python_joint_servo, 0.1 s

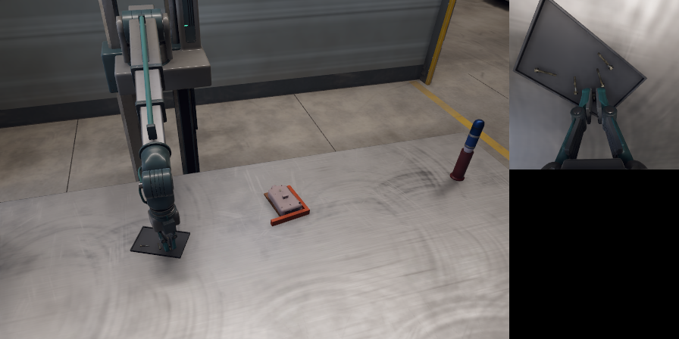R joints 2 78 141 139 0 -78 -16, 772 -24 18, -1 0 -100, -25 97 0, 6. Torso joints 670. Base. Camera 1572 5 888, -76 21 -62, 26 97 1
arm.servo_j([0.031, 1.360, 0.141, 0.139, -0.001, -1.364, -0.279])
arm.gripper.move(0.006)
torso.move(0.670)
base.move(0.000, 0.000, 0.000)

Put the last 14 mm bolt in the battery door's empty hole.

arm.servo_j([0.037, 1.367, 0.137, 0.135, -0.001, -1.371, -0.286])
arm.gripper.move(0.000)
